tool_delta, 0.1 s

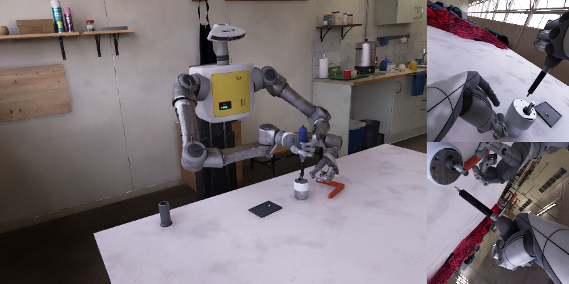R 342 444 1193, 15 7 -99, 98 11 16, 0, tips 22 64 115, 22 42 72, 6 41 72, -10 34 69. L 397 598 1307, -77 57 -28, -34 0 94, 6, tips 17 -34 122, 19 -67 124, 7 -47 80, -11 -44 71. Base. Camera 1427, -2 29 96, 100 7 0

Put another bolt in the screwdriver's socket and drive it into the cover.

R503500500500501500500t501507495i501505489m500508489r499512488 L500500500500500500499t500499500i500500500m500500499r500500500 B500500500
